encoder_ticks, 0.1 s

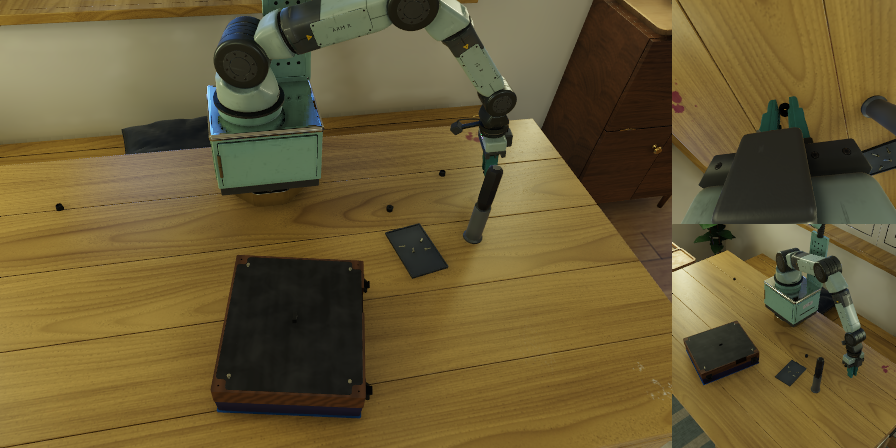R joints -74 61 7 81 -11 29 7, 122 566 79, 3 17 -98, 98 -19 0, 16. Camera 1063 -76 973, -66 17 -73, 20 98 5
1203,2739,2123,2964,1923,2380,2127,16

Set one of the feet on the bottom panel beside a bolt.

1208,2672,2129,2977,1928,2439,2127,0
